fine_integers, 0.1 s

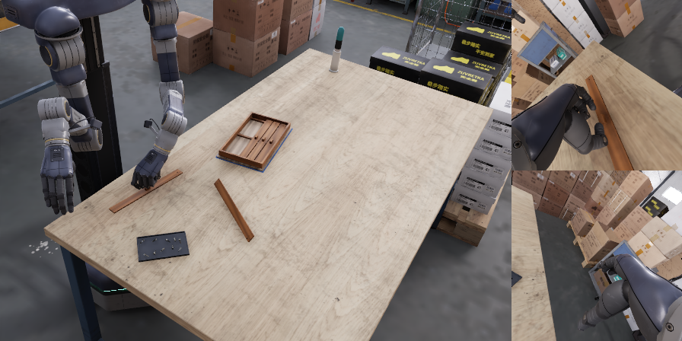R 347 -465 222, 18 -16 -97, 72 -65 24, 96, tips 15 -12 123, 21 106 124, 4 106 125, -13 107 122, -28 104 102. L 304 -142 24, 0 0 -100, 14 99 0, 15, tips 17 -26 106, 17 -68 107, 6 -44 74, -10 -40 66, -21 -39 59. Base. Camera 1233 -1037 1115, -39 68 -62, 84 54 7
34661,-46484,22162,26605,11840,1439,9600,1496,-1196,12309,2111,10565,12424,395,10619,12530,-1254,10669,12163,-2815,10436,10223,30406,-14178,2387,2152,31329,-17,1476,1726,-2610,10620,1735,-6820,10720,649,-4352,7442,-977,-4031,6619,-2111,-3935,5932,0,0,0

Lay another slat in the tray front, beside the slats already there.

34661,-46467,22172,26608,11840,1444,9600,1493,-1193,12310,2112,10562,12425,394,10616,12531,-1256,10666,12164,-2816,10434,10224,30301,-14127,789,2144,31326,-46,1495,1721,-2593,10620,1738,-6737,10712,650,-4359,7370,-975,-4031,6629,-2105,-3936,5857,3,13,0
